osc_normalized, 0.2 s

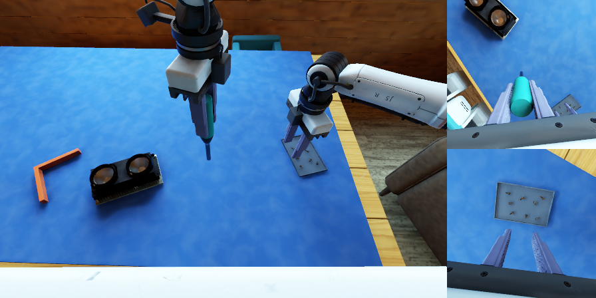R 507 -206 76, 0 0 -100, -97 -26 0, 46. L 438 36 260, -1 1 -100, 94 -35 -1, 33. Base. Head 0 56. Camera 141 0 605, 56 0 -83, 0 -100 0

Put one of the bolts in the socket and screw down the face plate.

[0.009, -0.003, -0.006, 0.000, 0.004, -0.014, 0.32, 0.003, -0.007, -0.001, 0.001, -0.006, 0.017, 0.99, 0.000, 0.000, 0.000, 0.000, 0.000]
